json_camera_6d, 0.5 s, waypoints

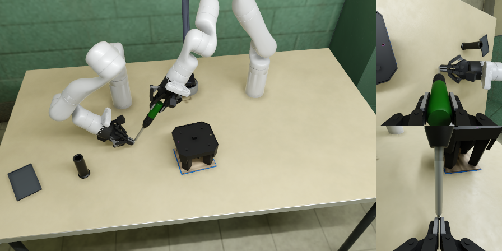R -249 63 1398, 71 42 57, 11 72 -68, 2. L -115 -75 1274, -50 62 60, -86 -27 -44, 31. Camera 1121, -1 -68 -73
{"right": {"position": [-0.249, 0.063, 1.398], "rotation": [0.696, -0.547, -0.465, 0.114, 0.724, -0.680], "gripper": 0.002}, "left": {"position": [-0.115, -0.075, 1.274], "rotation": [0.111, 0.735, -0.669, -0.858, -0.269, -0.437], "gripper": 0.031}}

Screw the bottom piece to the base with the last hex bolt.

{"right": {"position": [-0.249, 0.063, 1.398], "rotation": [0.696, -0.547, -0.465, 0.114, 0.724, -0.681], "gripper": 0.000}, "left": {"position": [-0.116, -0.074, 1.275], "rotation": [0.109, 0.733, -0.671, -0.857, -0.273, -0.437], "gripper": 0.000}}
